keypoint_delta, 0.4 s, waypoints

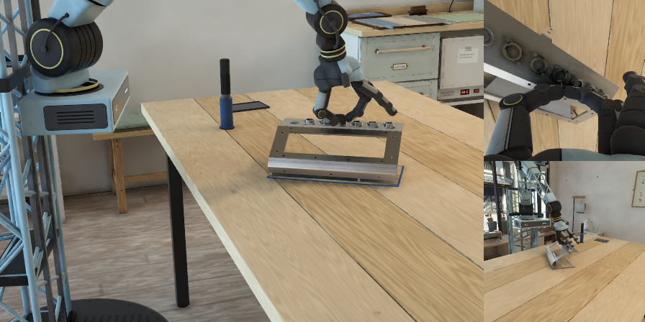R 246 456 1725, 21 95 22, 95 -25 17, 0, tips 0 -12 158, 30 110 168, 0 9 160, -30 110 168. Camera 579, -1 31 95, 100 3 0

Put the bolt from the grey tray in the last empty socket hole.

R500503501t500501499i500501500m500499499r500500500
